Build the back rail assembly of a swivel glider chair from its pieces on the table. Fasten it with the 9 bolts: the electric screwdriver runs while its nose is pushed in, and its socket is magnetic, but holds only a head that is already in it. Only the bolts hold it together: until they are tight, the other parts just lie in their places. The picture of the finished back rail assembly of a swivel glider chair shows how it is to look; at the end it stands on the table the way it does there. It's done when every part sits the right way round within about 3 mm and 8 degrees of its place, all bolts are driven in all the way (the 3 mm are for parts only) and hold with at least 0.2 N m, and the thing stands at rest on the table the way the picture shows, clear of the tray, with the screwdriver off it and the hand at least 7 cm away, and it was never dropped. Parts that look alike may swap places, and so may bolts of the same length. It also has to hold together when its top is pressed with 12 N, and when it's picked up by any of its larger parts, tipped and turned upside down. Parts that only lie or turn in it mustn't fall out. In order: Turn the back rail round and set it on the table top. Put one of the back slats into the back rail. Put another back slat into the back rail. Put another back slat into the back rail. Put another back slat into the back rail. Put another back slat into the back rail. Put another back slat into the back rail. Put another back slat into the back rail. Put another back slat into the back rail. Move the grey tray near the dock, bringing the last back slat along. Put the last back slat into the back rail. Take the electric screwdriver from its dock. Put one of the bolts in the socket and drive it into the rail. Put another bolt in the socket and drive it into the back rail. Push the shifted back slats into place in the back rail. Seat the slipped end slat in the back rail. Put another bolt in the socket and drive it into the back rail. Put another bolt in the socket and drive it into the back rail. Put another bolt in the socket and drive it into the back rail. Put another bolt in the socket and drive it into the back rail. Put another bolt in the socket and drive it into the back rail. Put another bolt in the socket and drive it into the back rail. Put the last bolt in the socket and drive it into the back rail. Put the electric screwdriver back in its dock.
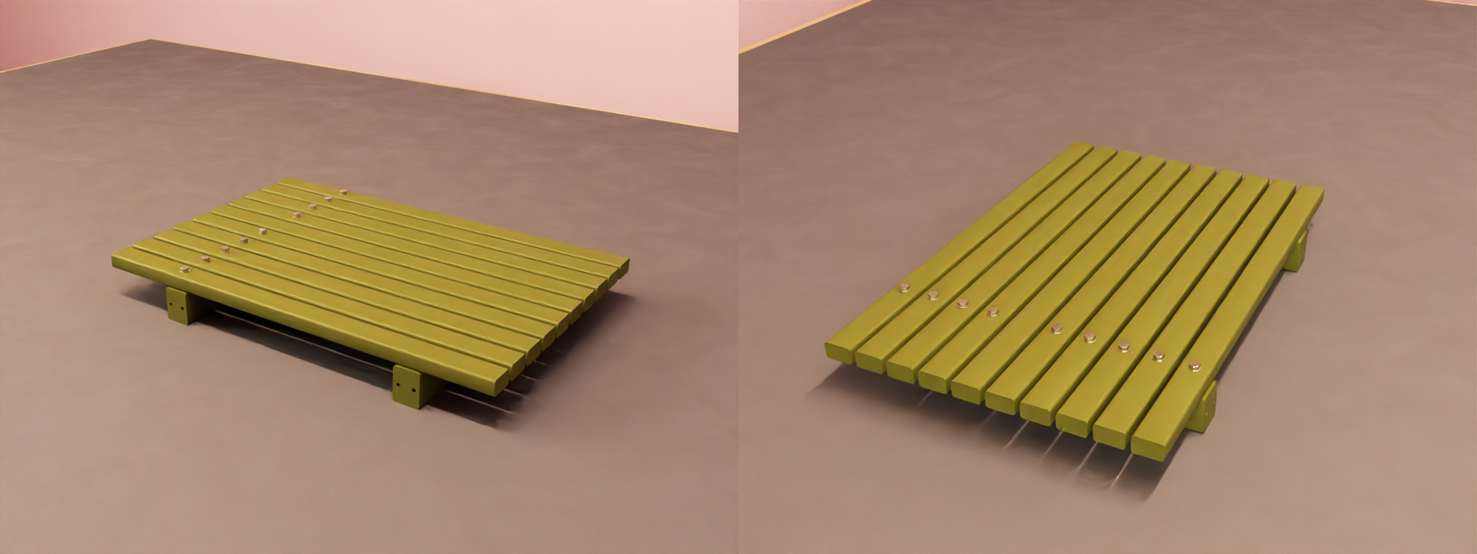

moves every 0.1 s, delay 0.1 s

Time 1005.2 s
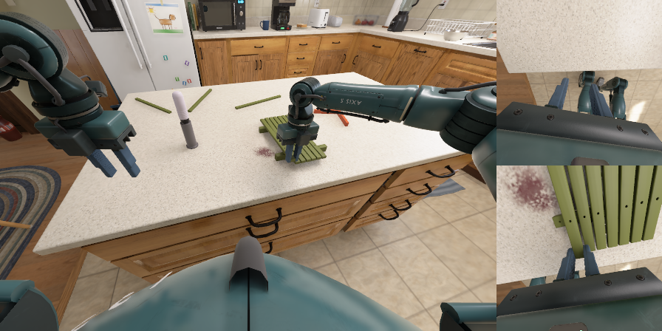C545 R538598354502600494596500527017e592533306 L436567311500600500600500500040e376523268 E500545

hold
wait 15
R499500500
R497500499499501500500
R495501499499502500500
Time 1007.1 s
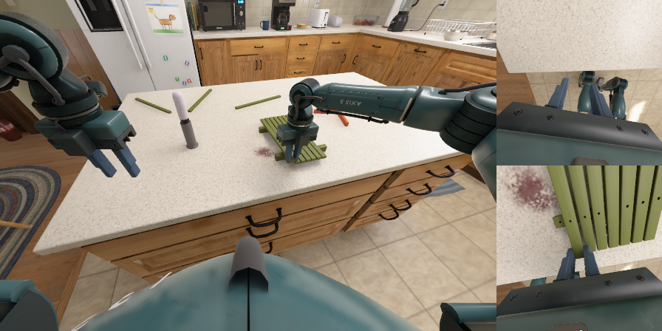C545 R538598354501600495596500526017e592533306 L436567311500600500600500500040e376523268 E500545

R494501498500503500500
R494503498
R496506499502501500500
R499508499503500501500
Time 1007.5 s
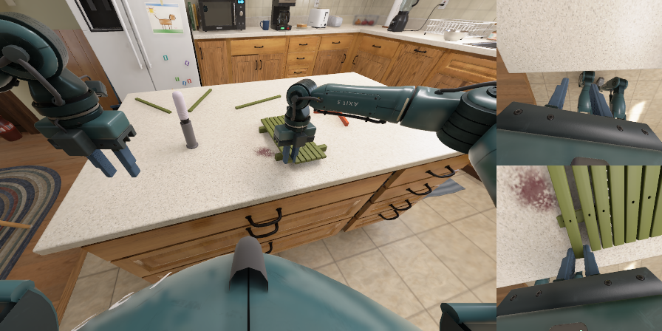C545 R536599353501600495597500523017e591534307 L436567311500600500600500500040e376523268 E500545

R500507500503499501500
R500505500502499501500
R500503500
R500501500500499500515
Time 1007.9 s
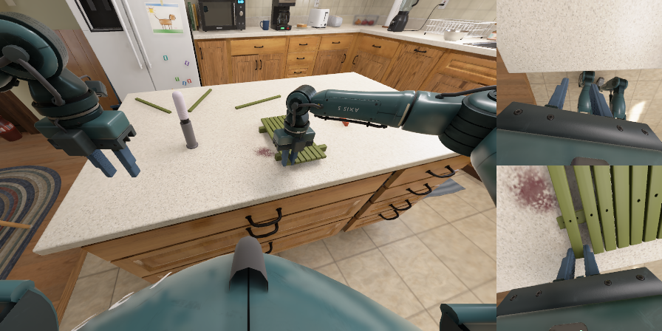C545 R535601353500600499597500522017e593535306 L436567311500600500600500500040e376523268 E500545

R500500500500499500505
hold
R500500500500500500500
R500496500
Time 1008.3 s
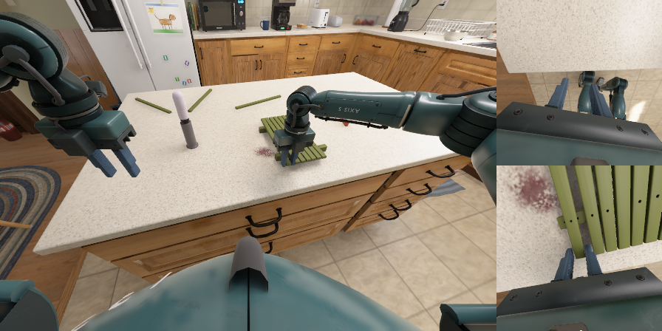C545 R535602353500600500597500523022e593535306 L436567311500600500600500500040e376523268 E500545

R500488500
R496484499500499500500
R488489497501496500500
R481496495501495500500
